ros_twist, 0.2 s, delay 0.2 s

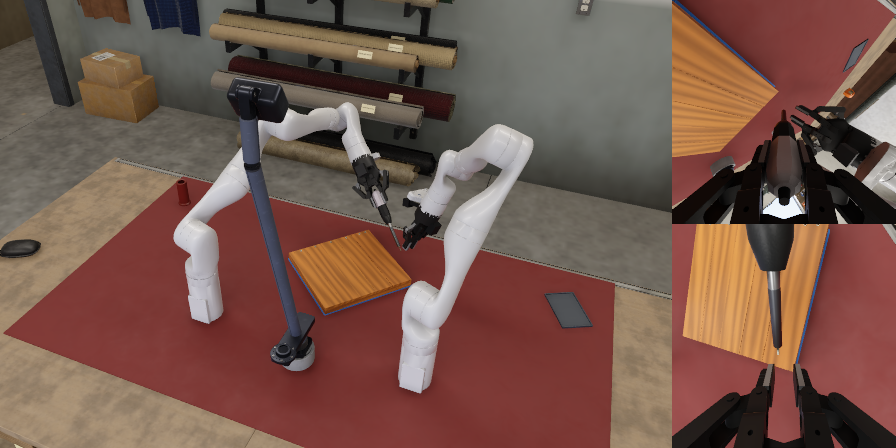R 444 -194 914, -10 32 -94, 85 -47 -25, 21. L 534 -52 985, -51 -62 -60, 26 -77 58, 29. Camera -997 -499 2074, 74 29 -60, 37 -93 1

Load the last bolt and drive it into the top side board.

right_twist: {linear: {x: -0.022, y: -0.181, z: 0.067}, angular: {x: -0.27, y: -0.08, z: 0.03}}
right_gripper: {position: 0.033}
left_twist: {linear: {x: -0.067, y: 0.165, z: 0.003}, angular: {x: 0.33, y: -0.24, z: -0.02}}
left_gripper: {position: 0.015}
